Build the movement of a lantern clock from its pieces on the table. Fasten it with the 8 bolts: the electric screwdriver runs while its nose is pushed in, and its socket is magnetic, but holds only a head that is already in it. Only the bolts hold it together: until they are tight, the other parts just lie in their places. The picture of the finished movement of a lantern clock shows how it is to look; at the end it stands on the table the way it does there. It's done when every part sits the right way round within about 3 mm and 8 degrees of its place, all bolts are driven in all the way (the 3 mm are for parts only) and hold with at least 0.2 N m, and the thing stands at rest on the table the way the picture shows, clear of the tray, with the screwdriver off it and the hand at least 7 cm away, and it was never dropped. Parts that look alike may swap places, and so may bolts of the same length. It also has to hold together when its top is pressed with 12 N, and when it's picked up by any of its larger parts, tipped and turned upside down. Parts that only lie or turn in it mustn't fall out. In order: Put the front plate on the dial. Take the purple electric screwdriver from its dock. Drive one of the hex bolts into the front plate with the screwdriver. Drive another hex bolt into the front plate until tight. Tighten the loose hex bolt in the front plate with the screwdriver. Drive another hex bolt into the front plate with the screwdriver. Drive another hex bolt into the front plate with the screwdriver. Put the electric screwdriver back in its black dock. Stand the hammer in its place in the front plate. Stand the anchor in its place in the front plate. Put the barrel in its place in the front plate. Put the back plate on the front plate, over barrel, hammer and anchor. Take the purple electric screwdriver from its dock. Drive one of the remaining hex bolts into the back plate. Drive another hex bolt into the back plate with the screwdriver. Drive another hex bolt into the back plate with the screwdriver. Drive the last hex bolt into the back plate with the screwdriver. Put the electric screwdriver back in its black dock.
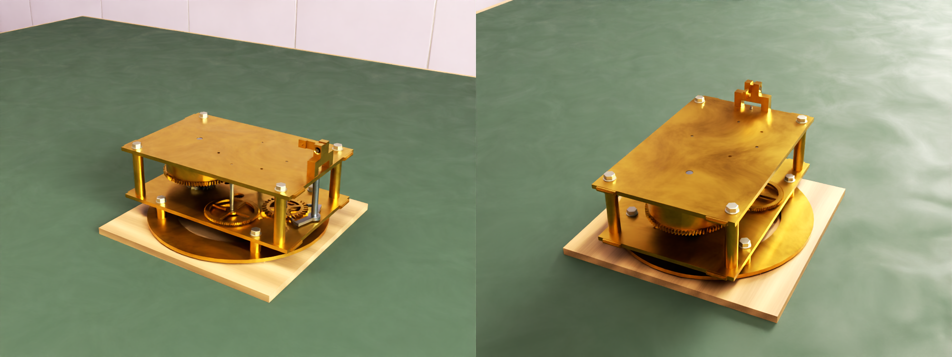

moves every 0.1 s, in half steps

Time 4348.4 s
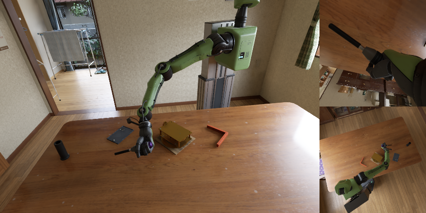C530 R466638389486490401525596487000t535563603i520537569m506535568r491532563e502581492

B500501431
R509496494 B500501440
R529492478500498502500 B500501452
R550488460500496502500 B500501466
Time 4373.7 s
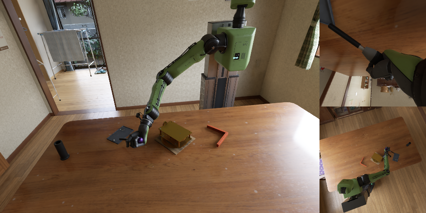C530 R451643406431487428518592465000t535563603i520537569m505536568r491532563e505599510

R494486491494534483500
R494486493494534483500
R495486495494532483500r498512489
R496486499494532483500m500511491
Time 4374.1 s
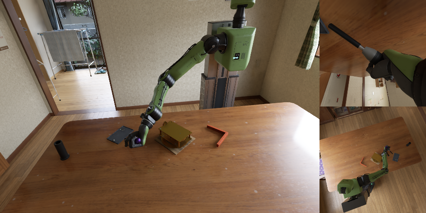C530 R448640405415492448519588456000t535563603i520537569m506536568r491532563e507602505

R497484503494532483500
R493482506492532484500
R490480509492532484500
R488480511490534484500m499511491
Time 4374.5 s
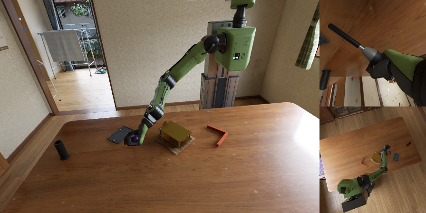C530 R446637407405500470517582446000t535563603i520537569m506536568r491532563e508602500

R487476514490534484500
R486474518488532486500
R483472523487532489500
R480470526487534489500
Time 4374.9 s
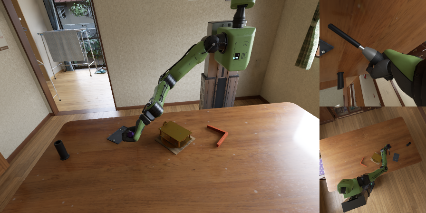C530 R442632412401507493510576435000t535563603i520537569m505536568r490532563e508599497

R478468528485534491500
R479466530484532494500r499512490
R477462533483532496500
R476458535481532497500
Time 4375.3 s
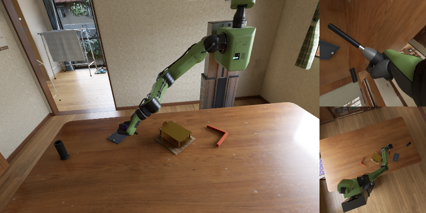C530 R438625420402512516496567426000t535563603i520537569m505536568r491532563e505595496

R475454538479532499500
R473452540480532501500
R474450542479530505500
R473446546479528507500
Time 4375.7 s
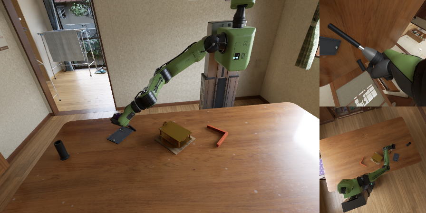C530 R432616429408514535477555419000t535563603i520537569m505536568r491532563e501589498

R471446547480528511500i501509487
R471444547478528512500m501511490r500511489
R471444549479526516500
R471444549480524518500
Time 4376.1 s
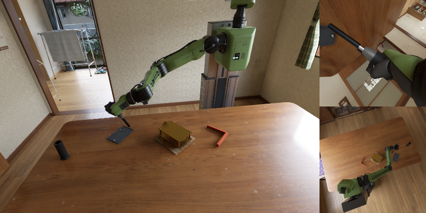C530 R426605440415512551457539419000t535563603i520537569m506535568r491532563e496579502

R471444549480524520500
R475444546479522522500
R478448543481520523500
R480452536485516522500
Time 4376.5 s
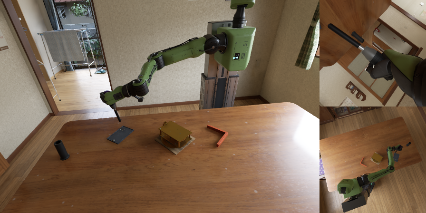C530 R421594450422507563439519423000t535563603i520537569m506535568r491532563e492568505

R483458529488514518500m499512491r499511489
R485466522491510515500
R489476515494506510500
R496486509495504505500
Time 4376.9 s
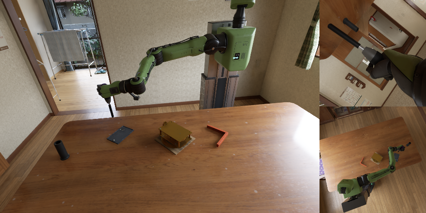C530 R418587455427502568432507427000t535563603i520537569m505536568r491532563e491562505

R499492504
R500496502498500500500
hold
hold
